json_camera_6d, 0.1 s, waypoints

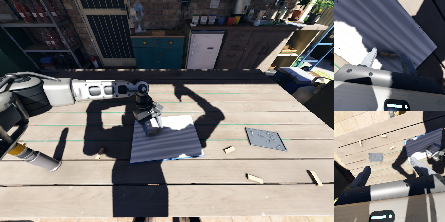R 294 -83 140, 0 68 73, -100 -1 1, 110. L -59 89 521, 22 85 47, -81 43 -40, 64. Base. Head 1 47. Camera 483, 0 -68 -73
{"right": {"position": [0.294, -0.083, 0.140], "rotation": [-0.015, 0.735, -0.678, -1.000, -0.011, 0.011], "gripper": 0.110}, "left": {"position": [-0.059, 0.089, 0.521], "rotation": [0.548, 0.290, -0.785, -0.807, 0.431, -0.404], "gripper": 0.064}, "base": [0.000, 0.000, 0.000], "head": [0.016, 0.821]}

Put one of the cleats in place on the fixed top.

{"right": {"position": [0.294, -0.083, 0.140], "rotation": [-0.004, 0.733, -0.680, -1.000, -0.002, 0.004], "gripper": 0.110}, "left": {"position": [-0.058, 0.097, 0.531], "rotation": [0.554, 0.287, -0.781, -0.802, 0.436, -0.409], "gripper": 0.064}, "base": [0.000, 0.000, 0.000], "head": [0.014, 0.804]}
